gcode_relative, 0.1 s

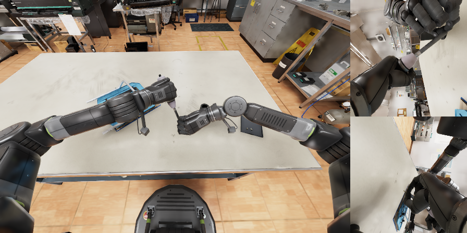R 430 -15 822, 50 63 -60, -79 62 0, 0, tips 20 41 107, 20 52 108, 7 45 64, -10 42 57, -22 42 51. L 540 31 916, 87 -8 -49, -6 97 -25, 0, tips 36 -63 103, 19 -35 72, 6 -34 71, -9 -30 65, -21 -29 65. Base. Camera 157 1 1252, 59 1 -81, 1 -100 0

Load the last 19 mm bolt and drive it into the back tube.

T1 M100 (thumb) 0.4 -1.4 0.3
T1 M100 (index) 0.5 1.3 0.2
T2 G91 G1 X0.1 Y1.2 Z3.6 A0.5 B-0.4 C0.4 S0.0
T2 M100 (index) 0.7 -0.1 -0.9
T2 M100 (little) 0.4 -0.9 0.7
